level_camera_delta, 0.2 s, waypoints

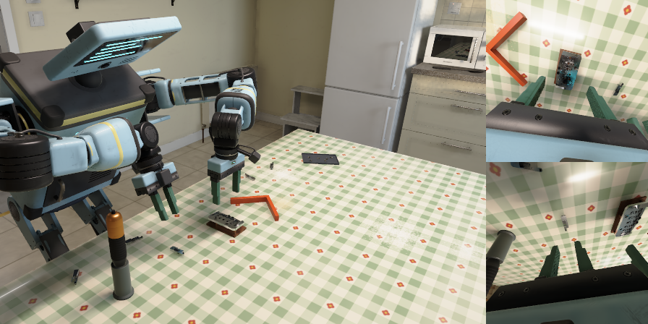R -178 550 880, 35 91 -23, 56 0 83, 30. L -33 554 995, 1 100 0, -59 1 -81, 80. Base. Camera 1429, 1 41 91, 100 -3 0

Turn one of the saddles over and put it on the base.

R502531499496499494500 L500501500500500500500
